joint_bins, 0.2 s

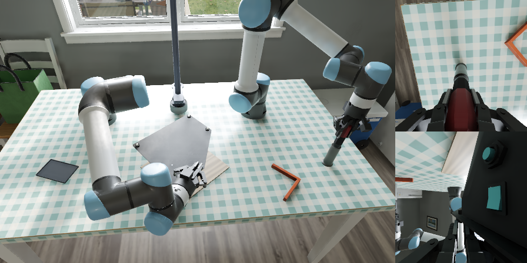R joints 17 62 36 27 45 14, 578 52 921, -85 48 -23, -49 -87 2, 8. L joints -47 0 113 113 90 -50, 471 663 953, -1 0 -100, -6 -100 0, 33. Camera 1165 -8 1638, -74 7 -67, 9 100 1

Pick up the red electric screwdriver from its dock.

128 128 127 127 128 127 73 128 128 128 128 128 128 0
